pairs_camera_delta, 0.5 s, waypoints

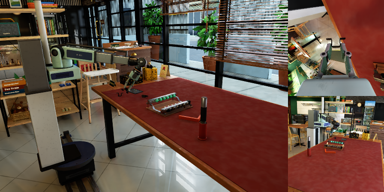R -132 -66 1715, -52 85 9, 85 50 18, 26. Base. Camera 593, -4 -95 -31

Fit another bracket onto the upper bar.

position x=+80 y=+1 z=-64 rotation rx=-29.6 ry=+19.6 rz=+0.9 grip=-10 | base forward=+0 left=+0 turn_left=+0.0
